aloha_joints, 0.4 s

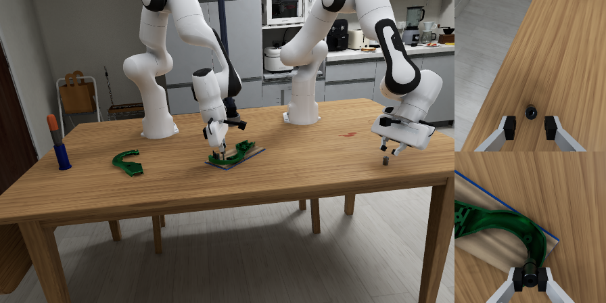R joints 50 22 -12 138 41 15 -77, 481 -76 70, 7 17 -98, 97 -24 2, 17. L joints -26 34 6 116 50 43 -133, 620 492 55, 19 -54 -82, -94 -34 0, 35. Camera 1608 -130 519, -92 6 -38, 9 99 -7
[-0.453, 0.591, 0.108, 2.032, 0.878, 0.750, -2.316, 0.44, 0.873, 0.383, -0.212, 2.407, 0.722, 0.261, -1.336, 0.21]

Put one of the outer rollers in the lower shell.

[-0.453, 0.592, 0.108, 2.032, 0.878, 0.750, -2.317, 0.44, 0.856, 0.405, -0.195, 2.396, 0.739, 0.253, -1.354, 0.09]
